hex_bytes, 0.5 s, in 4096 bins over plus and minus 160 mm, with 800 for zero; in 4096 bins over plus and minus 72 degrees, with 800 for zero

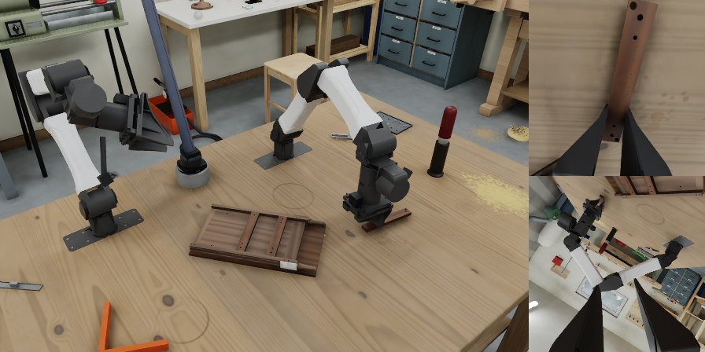R -223 493 820, 86 39 33, -51 66 54, 41. L 281 761 872, -1 100 -1, 45 -1 -89, 21. Camera 782, -1 58 82, 100 2 0

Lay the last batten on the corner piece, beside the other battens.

7F37B5A8E8127FF8087565D587056569F7137A8C1A
